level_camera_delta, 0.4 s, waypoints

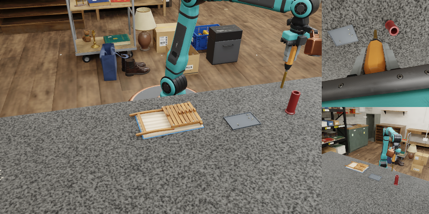R 567 564 1152, -1 100 -1, 96 1 28, 31. Base. Camera 855, 0 58 81, 100 0 0

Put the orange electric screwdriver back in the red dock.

R576507494501500499490 B500500500
